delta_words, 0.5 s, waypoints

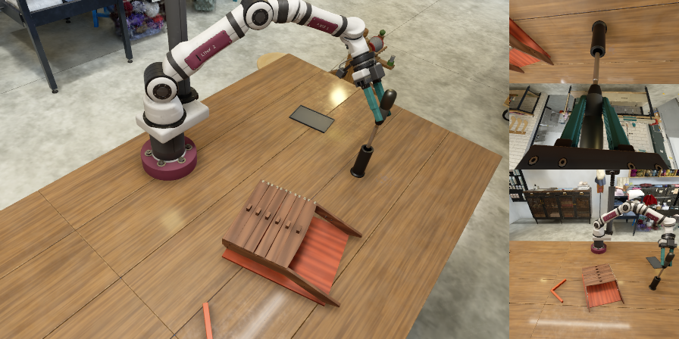R 410 589 808, 45 70 -56, 77 0 63, 29. Camera 829, 6 72 69, 100 -8 0

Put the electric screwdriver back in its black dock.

R down 56 close 29
